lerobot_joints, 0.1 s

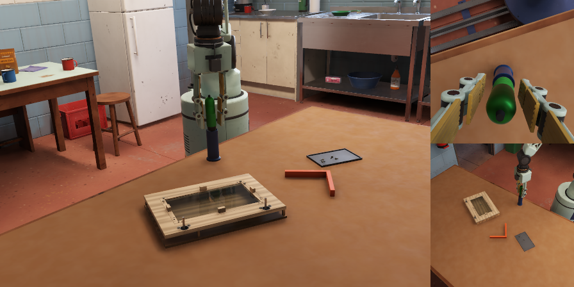R joints 110 19 133 -4 31 -20, -155 -469 142, -1 5 -100, 100 6 -1, 55. Torso joints 5. Base. Camera -535 -1809 574, 26 90 -35, 95 -30 -5
{"j1.pos": 110.4, "j2.pos": 19.1, "j3.pos": 132.6, "j4.pos": -3.7, "j5.pos": 30.5, "j6.pos": -20.4, "grip.pos": 31, "t1.pos": 5.3, "forward.pos": 0.0, "left.pos": 0.0, "turn_left.pos": 0.0}

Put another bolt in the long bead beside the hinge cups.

{"j1.pos": 110.5, "j2.pos": 17.6, "j3.pos": 131.7, "j4.pos": -3.5, "j5.pos": 32.9, "j6.pos": -20.7, "grip.pos": 31, "t1.pos": 5.4, "forward.pos": 0.1, "left.pos": 0.0, "turn_left.pos": 0.0}
